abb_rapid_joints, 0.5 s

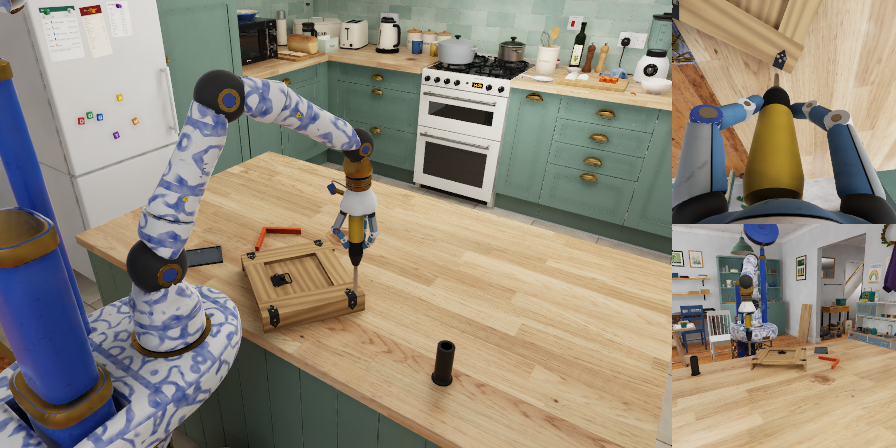R joints 13 24 -12 99 6 55 12, 498 -179 231, 4 -3 -100, 78 -63 5, 27, tips 0 -34 146, 13 8 145, -13 8 146. Torso joints 533. Base. Camera -387 -744 868, 71 51 -49, 58 -81 0
MoveAbsJ [12.7,24.3,-12.0,98.9,5.7,54.7,12.2], vmax, fine, tool0;
g_MoveTo 27.1;
Set_thumb [0.0,-33.9,145.9];
Set_index [12.8,8.3,145.3];
Set_middle [-13.1,8.1,146.2];
Set_torso [533.4];
Set_base [0.0,0.0,0.0];

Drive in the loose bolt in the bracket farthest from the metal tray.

MoveAbsJ [10.5,24.3,-11.4,99.9,5.6,53.7,14.9], vmax, fine, tool0;
g_MoveTo 12.5;
Set_thumb [0.0,-1.0,130.4];
Set_index [-17.2,-14.7,117.3];
Set_middle [18.8,-16.9,116.2];
Set_base [0.0,-0.2,0.0];
